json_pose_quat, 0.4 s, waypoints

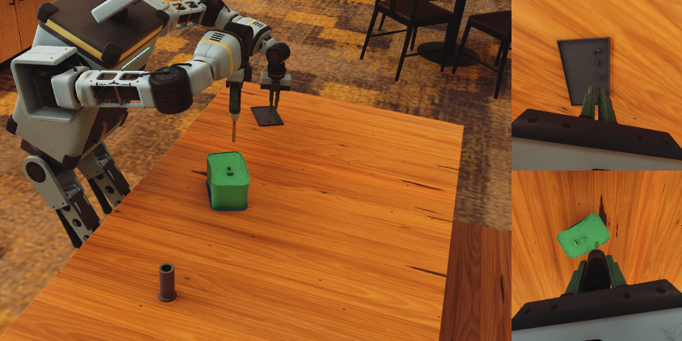R 453 55 1059, 1 1 -100, -23 97 1, 34. L 441 541 817, 0 -1 -100, 96 28 0, 7. Base. Camera 998 -1535 1923, -24 80 -55, 95 32 6
{"right": {"position": [0.453, 0.055, 1.059], "rotation": [0.003, -0.115, 0.993, 0.003], "gripper": 0.034}, "left": {"position": [0.441, 0.541, 0.817], "rotation": [0.001, 0.602, 0.798, -0.004], "gripper": 0.007}, "base": [0.000, 0.000, 0.000]}

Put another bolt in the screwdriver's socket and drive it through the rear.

{"right": {"position": [0.453, 0.055, 1.060], "gripper": 0.000}, "left": {"position": [0.444, 0.540, 0.805], "rotation": [0.001, 0.611, 0.791, 0.000], "gripper": 0.009}}
